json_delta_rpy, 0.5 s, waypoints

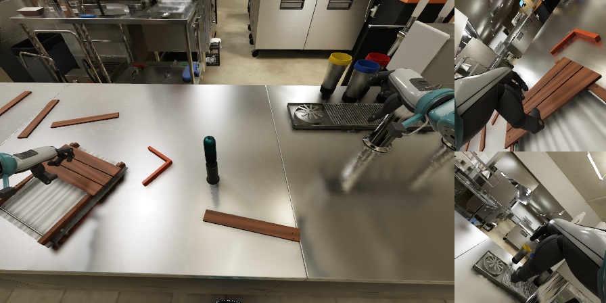R 583 -375 315, 63 0 -77, 77 0 63, 59, tips 15 -5 125, 15 94 126, 6 44 75. L 529 534 83, 22 0 -98, -90 38 -20, 30, tips 16 -16 107, 16 -78 107, 6 -44 74. Base. Head 0 48. Camera 151 0 592, 67 0 -74, 0 -100 0

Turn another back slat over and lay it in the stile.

{"right": {"position": {"x": -48.0, "y": 68.7, "z": -20.2}, "rotation": {"roll": 0.9, "pitch": 9.1, "yaw": -2.8}, "grip": 0.32, "thumb": {"thumb_x": 0.2, "thumb_y": 21.3, "thumb_z": -16.7}, "index": {"index_x": 0.3, "index_y": -14.6, "index_z": -15.5}, "middle": {"middle_x": 0.0, "middle_y": 0.0, "middle_z": -0.1}}, "left": {"position": {"x": 17.7, "y": -45.8, "z": 72.9}, "rotation": {"roll": -3.8, "pitch": -8.1, "yaw": 6.5}, "grip": 0.32, "thumb": {"thumb_x": 0.1, "thumb_y": -0.1, "thumb_z": 0.0}, "index": {"index_x": 0.0, "index_y": -0.1, "index_z": 0.0}, "middle": {"middle_x": 0.0, "middle_y": -0.1, "middle_z": -0.7}}, "base": {"forward": -0.1, "left": 0.0, "turn_left": 0.0}}
